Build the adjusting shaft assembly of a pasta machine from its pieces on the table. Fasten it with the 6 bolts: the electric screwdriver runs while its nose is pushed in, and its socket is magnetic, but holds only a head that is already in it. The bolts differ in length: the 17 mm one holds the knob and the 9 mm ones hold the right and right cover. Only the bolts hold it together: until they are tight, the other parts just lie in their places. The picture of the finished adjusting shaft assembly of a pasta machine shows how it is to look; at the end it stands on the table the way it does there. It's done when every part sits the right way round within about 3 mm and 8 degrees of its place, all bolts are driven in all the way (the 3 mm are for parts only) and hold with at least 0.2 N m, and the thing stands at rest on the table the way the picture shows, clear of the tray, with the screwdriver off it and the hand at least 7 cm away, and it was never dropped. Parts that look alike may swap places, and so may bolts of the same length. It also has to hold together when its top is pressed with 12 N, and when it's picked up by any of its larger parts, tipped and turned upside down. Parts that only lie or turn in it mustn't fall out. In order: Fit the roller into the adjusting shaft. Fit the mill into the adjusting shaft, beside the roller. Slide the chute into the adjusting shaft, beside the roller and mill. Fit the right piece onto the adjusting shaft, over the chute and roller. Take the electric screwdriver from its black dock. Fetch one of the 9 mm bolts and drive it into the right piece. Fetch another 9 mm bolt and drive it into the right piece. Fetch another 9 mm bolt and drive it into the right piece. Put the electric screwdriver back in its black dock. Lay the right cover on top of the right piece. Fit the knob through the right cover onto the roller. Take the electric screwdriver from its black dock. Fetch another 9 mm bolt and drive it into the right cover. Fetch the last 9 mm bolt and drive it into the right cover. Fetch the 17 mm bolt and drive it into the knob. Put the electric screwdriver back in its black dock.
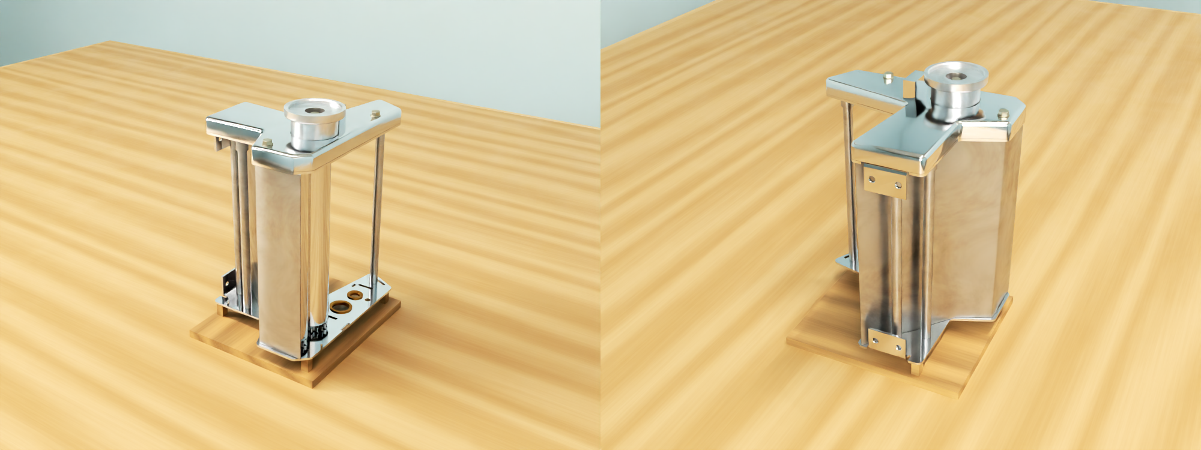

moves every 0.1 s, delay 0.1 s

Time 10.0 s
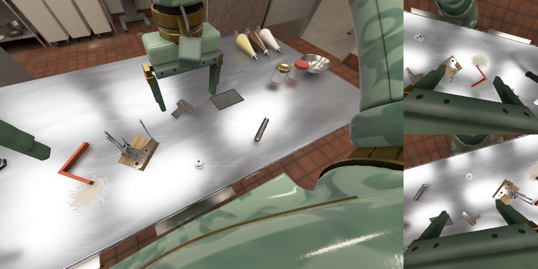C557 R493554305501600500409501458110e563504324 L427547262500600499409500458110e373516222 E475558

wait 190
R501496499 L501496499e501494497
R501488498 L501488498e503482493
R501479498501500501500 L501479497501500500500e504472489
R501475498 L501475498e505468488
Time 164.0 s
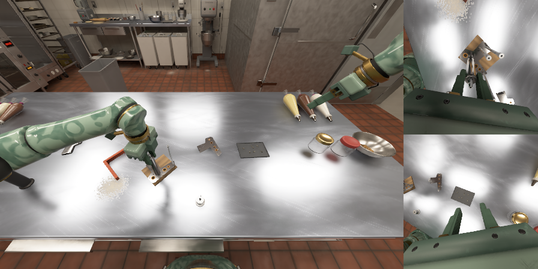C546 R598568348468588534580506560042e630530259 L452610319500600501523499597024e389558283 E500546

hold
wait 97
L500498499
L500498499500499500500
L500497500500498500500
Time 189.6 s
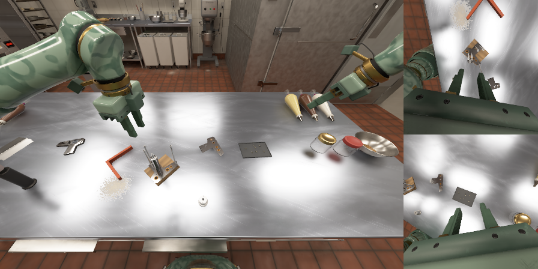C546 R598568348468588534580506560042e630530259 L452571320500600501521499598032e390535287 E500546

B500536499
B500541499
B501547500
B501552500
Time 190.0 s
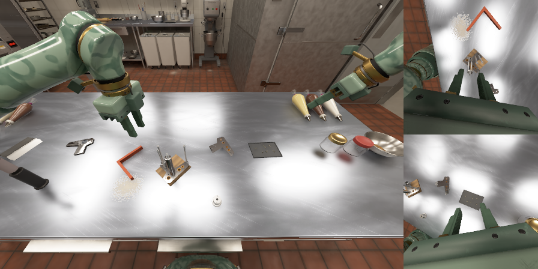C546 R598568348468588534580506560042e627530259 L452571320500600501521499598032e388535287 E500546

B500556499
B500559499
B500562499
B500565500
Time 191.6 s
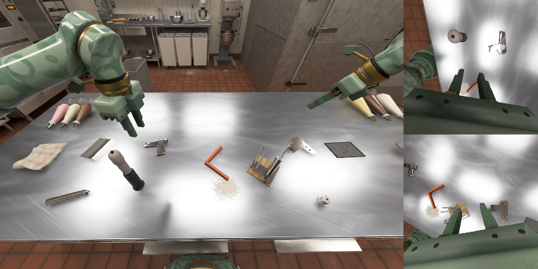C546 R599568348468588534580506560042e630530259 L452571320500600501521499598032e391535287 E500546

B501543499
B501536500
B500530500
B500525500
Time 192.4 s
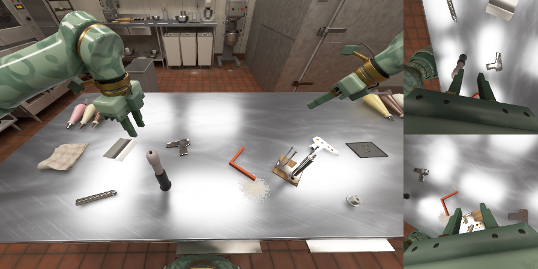C546 R599567348468588534580506560042e630530259 L452571320501600501521499598032e391535287 E500546

hold
hold
hold
hold
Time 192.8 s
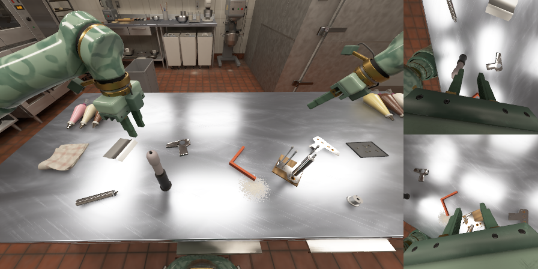C546 R598568348468588534580506560042e630530259 L452571320500600501521499598032e390535287 E500546

hold
hold
hold
hold
hold
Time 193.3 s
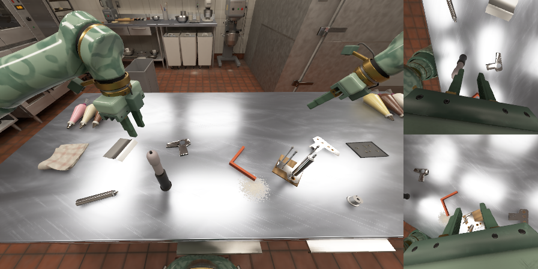C546 R598568348468588534580506560042e630530259 L452571320500600501521499598032e390535287 E500546

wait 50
L499501499500502500500
L496504497500506501500
L492507496500510502504
L489509494499515502500
L488511493499518502497
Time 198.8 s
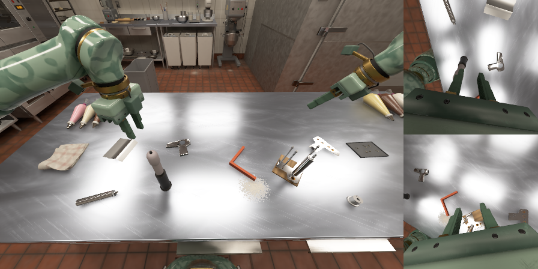C546 R598568348468588534580506560042e630530259 L450572319499600501529500596036e389536286 E500546

L488513493499519502500
L488513493498519502500
L488513493498518503500
L488512493499518503500
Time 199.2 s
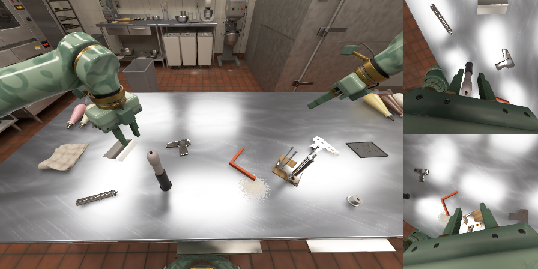C546 R598568348468588534580506560042e630530259 L445578317496600499553503585033e385536282 E500546

L488512493498518502500
L487512494498519502500
L487512494498518502504
L488512494498518502500
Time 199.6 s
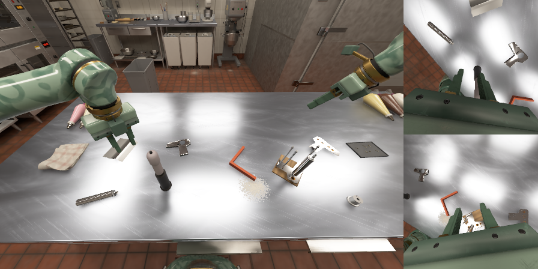C546 R598568348468588534580506560042e630530259 L441583314493600498572506570033e382536279 E500546

L488512493497518502500
L488512493497519502500
L487512493497519502500
L487512494497518502500
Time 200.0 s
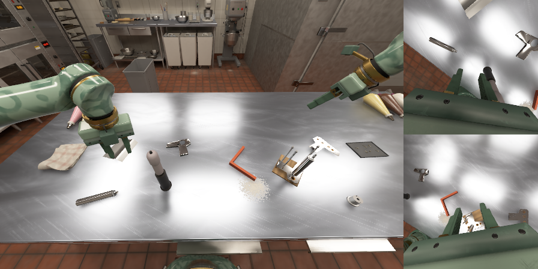C546 R598568348468588534580506560042e630530259 L435589312489599497589511544037e379537276 E500546

L488512494497518502500
L488512493497518502500
L488512493497518502500
L488512493497518501500
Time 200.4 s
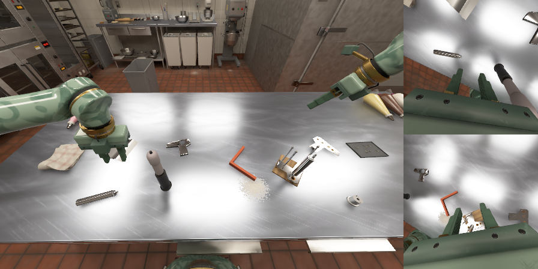C546 R598568348468588534580506560042e630530259 L430594309486599496597515518037e376537273 E500546

L488512493496518501500
L487512493496518502500
L487512494496518502500
L487512494496518501505
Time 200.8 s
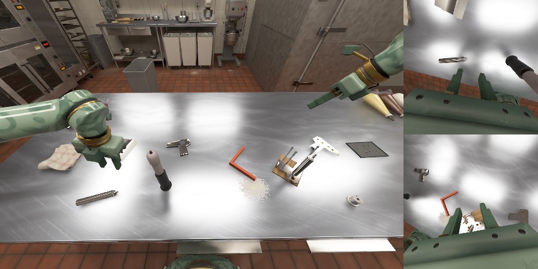C546 R598568348468588534580506560042e630530259 L425600306482598495598517490037e374538269 E500546

L487512493495518501500
L488512493495518502496
L488512494496518502500
L488512494496518501500
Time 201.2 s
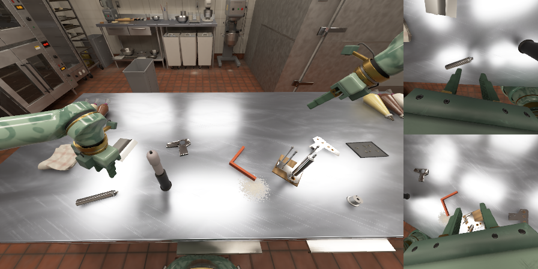C546 R598568348468588534580506560042e630530259 L420605303479597493591517463040e372539267 E500546

L488512493495518501500
L488513493495518501500
L488512494494518501500
L488512494494517501500
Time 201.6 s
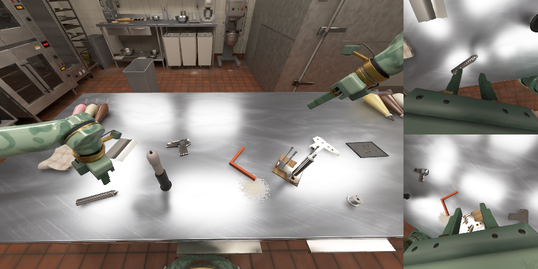C546 R598568348468588534580506560042e630530259 L415611301475597493578515439038e371539264 E500546

L488512494495517501506
L488512492494518501500
L488511492494518501496
L488511493494517501500
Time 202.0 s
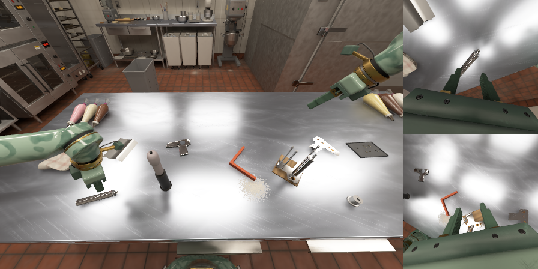C546 R598568348468588534580506560042e630530259 L410615298473596491562511422044e370540261 E500546

L487512493494517501500
L487512494494516501500
L490510495495514500500
L493507496496510500500
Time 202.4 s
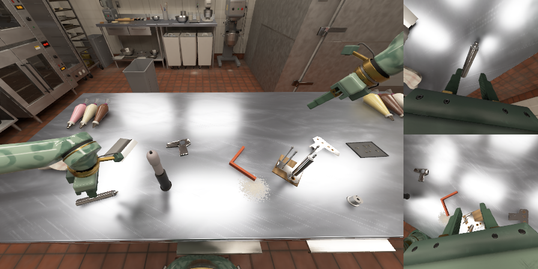C546 R598568348468588534580506560042e630530259 L404621295469594490537503407040e369541259 E500546

L497503498498505500504
hold
L500499500501500500497
hold
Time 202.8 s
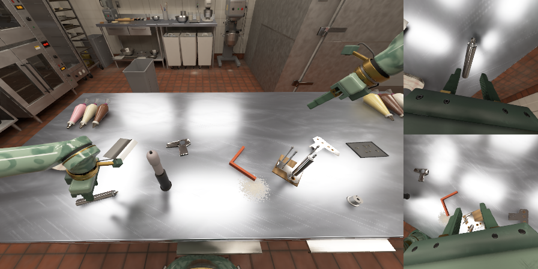C546 R598568348468588534580506560042e630530259 L402623294468594489528499404044e368541259 E500546

hold
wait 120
L500500499
L498507500
L496518501
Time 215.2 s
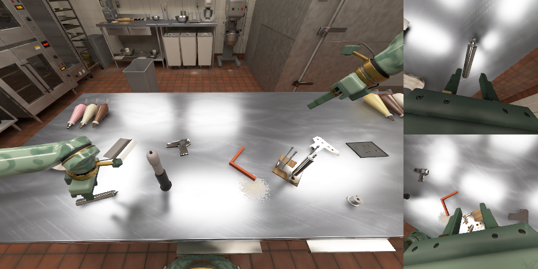C546 R598568348468588534580506560042e630530259 L402623294468594490528500404041e368541258 E500546

L494525502500499500500
L493526502
L493522501
L495518500
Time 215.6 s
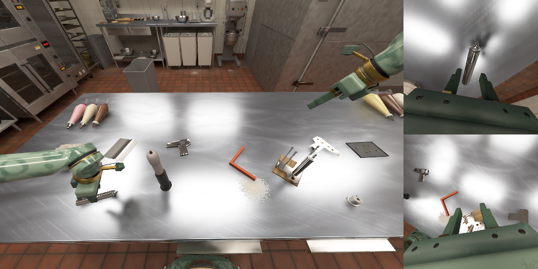C546 R598568348468588534580506560042e630530259 L400632295468594490529499404041e369545260 E500546

L495514499500500500500
L496512499
L497508499
hold
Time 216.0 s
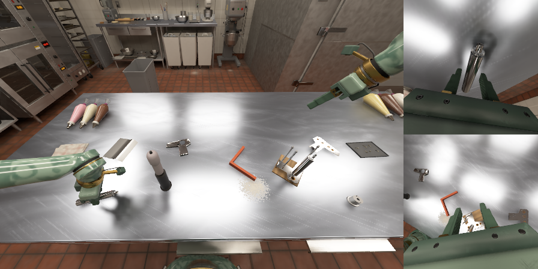C546 R598568348468588534580506560042e630530259 L398638295468594489529499404041e370548261 E500546

hold
L500499500500500500460
hold
hold
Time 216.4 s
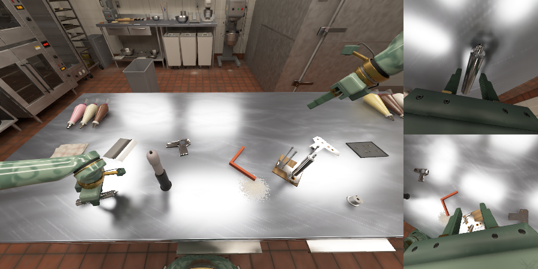C546 R598568348468588534580506560042e630530259 L398640295468594489529499404040e370548261 E500546

hold
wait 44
L500499499
R495499499500500502500 L500490499
R488498498499501504500 L500478499e496488494
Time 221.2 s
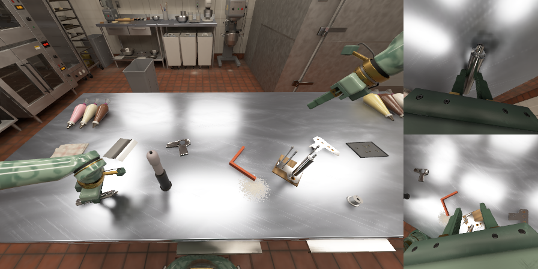C546 R598568348468588534580506560042e630530259 L398640295468594489529499404023e370548261 E500546

R484497497498502504500 L501462500
R484497496498502504500 L501451500500499500500
R481497496498502506500 L504452502501494499500
R476496497498502508500 L509458506502489498500
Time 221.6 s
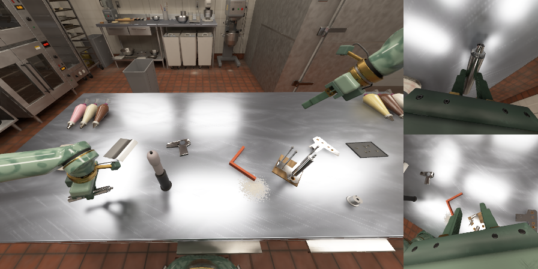C546 R593567348464587533581512558042e630530260 L398627295468594489530499404023e367542257 E500546

R473497496497502508500 L512470508503485497500
R473497495497502508500 L512480508503482497500
R473496494497502508500 L512485507502481497500
R472495495496502508500 L513485507502481496500
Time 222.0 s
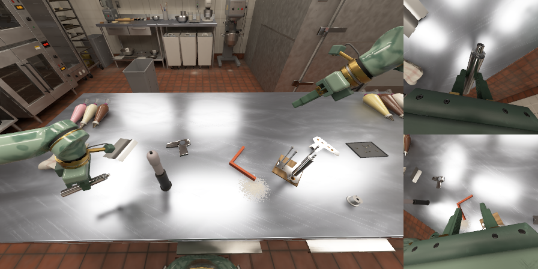C546 R582566346455584531580523555042e629531261 L402614298475596487549501413023e367539256 E500546

R472496495496502508500 L513486508502481496500
R472497495497502508500 L513486508502481497500
R473497495497502508500 L513486508502481498500
R474497496496501508500 L514486508501481497500
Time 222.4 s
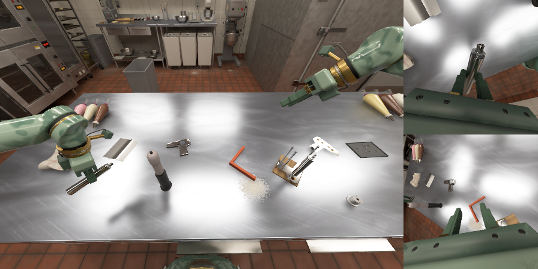C546 R571565345448580529579533551042e628531263 L407609301483597484569500427023e368538258 E500546

R473496495496501508500 L514486508500481497500
R472496495496502508500 L514486508500481497500
R473496495496502508500 L514486508500481498500
R473496494496501508500 L514486508499481498500
